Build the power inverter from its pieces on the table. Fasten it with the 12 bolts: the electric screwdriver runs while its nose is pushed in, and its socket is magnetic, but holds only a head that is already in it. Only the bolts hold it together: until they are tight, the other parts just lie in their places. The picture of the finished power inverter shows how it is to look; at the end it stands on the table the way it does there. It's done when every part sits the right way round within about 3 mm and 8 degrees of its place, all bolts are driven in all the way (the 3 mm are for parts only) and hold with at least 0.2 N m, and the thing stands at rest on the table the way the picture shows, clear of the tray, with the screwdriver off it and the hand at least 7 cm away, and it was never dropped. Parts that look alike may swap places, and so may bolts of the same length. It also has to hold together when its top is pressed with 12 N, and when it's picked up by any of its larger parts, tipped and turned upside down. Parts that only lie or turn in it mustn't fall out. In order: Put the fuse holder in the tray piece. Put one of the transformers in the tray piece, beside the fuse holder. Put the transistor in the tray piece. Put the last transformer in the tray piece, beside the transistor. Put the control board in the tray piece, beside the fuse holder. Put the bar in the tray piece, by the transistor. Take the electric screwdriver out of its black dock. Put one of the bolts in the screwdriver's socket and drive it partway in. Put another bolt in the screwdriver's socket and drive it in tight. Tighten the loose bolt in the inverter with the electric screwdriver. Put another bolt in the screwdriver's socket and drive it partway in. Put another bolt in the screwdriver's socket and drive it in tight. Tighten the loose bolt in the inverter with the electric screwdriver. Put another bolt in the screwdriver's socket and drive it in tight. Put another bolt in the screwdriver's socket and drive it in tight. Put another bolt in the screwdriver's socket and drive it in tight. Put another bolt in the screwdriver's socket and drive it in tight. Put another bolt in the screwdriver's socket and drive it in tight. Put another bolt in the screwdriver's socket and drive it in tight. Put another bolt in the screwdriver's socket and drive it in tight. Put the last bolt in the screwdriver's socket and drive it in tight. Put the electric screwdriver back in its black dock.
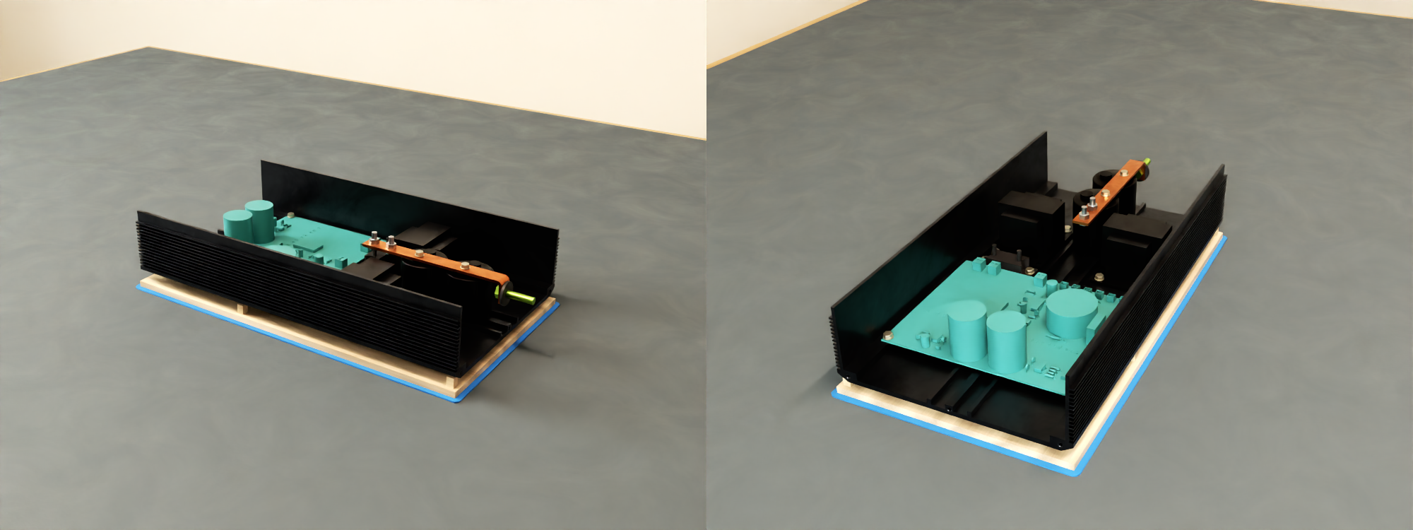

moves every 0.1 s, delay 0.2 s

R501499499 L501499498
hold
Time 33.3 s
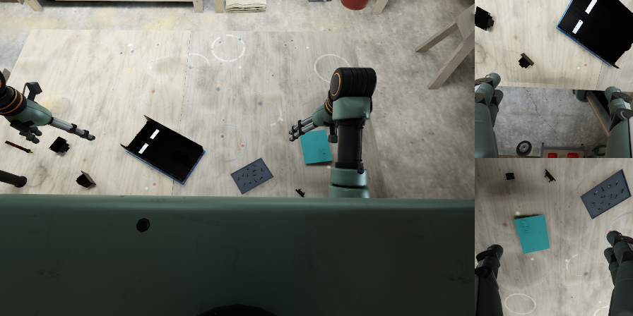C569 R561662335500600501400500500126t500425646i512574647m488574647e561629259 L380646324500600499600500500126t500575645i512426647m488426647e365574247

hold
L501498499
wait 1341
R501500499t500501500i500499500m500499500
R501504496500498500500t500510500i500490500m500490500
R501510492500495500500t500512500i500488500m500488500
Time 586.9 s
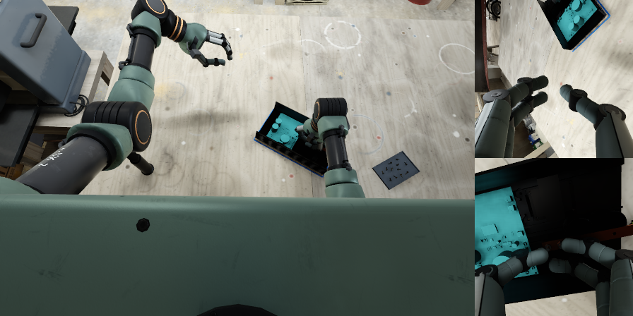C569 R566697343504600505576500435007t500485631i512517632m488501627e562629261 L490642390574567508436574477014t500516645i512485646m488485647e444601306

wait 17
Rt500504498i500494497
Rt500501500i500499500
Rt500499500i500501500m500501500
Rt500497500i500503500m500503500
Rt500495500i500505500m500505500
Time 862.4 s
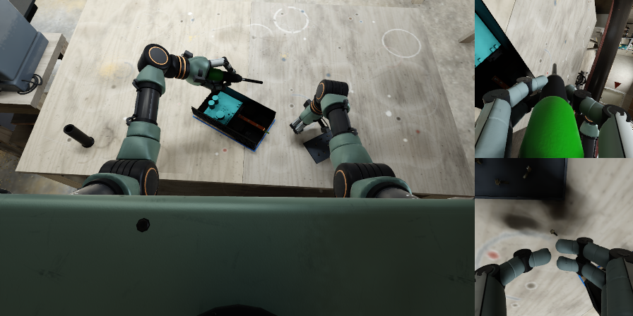C569 R562702362487599506416493446005t500488629i512510630m488510631e565620283 L492653380579555529549417526020t500520645i512484646m488483646e445620283

hold
hold
hold
hold
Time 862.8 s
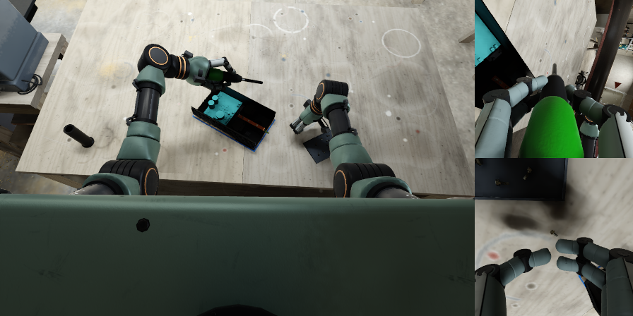C569 R562702362487599506416493446005t500488629i512510630m488510631e565620283 L493653380579555529549417526020t500520645i512484646m488483646e445620283

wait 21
R499501499
R498505498
R497509498
R497512498
R498513498
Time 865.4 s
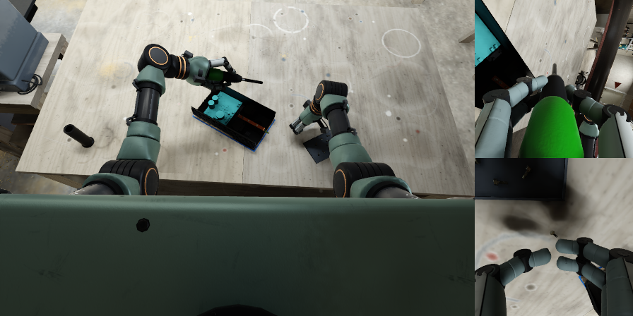C569 R561704362487599506416493446005t500488629i512510630m488510631e565620283 L493653380578555529549417526020t500520645i512484646m488483646e445620283

R498512498
R499507498
R500503499
hold
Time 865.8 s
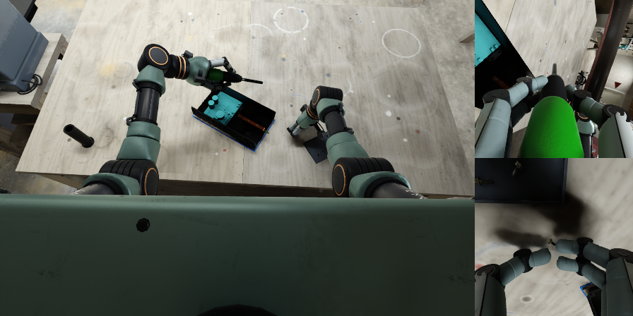C569 R560710362487599506416493446005t500488629i512510630m488510631e564618286 L493653380578555529549417526020t500520645i512484646m488483646e445620283

hold
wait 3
R500500499
R500502499
R500503499
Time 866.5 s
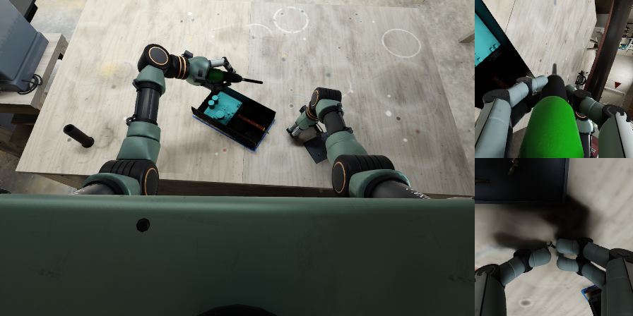C569 R560710362487599506416493446005t500488629i512510630m488510631e564618287 L493653380579555529549417526020t500520645i512484646m488483646e445620283

R499503499
R499502498t500505501i500496501m500495500
Rt500504501i500496501
R500501498t500504501i500496501m500495500
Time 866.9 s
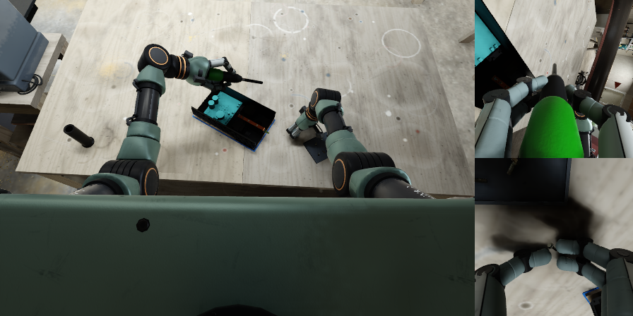C569 R560711363487599507416493446004t500489629i512510630m488510631e564617288 L493653381579555529549417526020t500520645i512484646m488483646e445620284

Rt500499500i500500501m500499499
R500500498t500502498i500498499m500497498
Rt500505497i500496498m500495497
Rt500507496i500495498m500494497
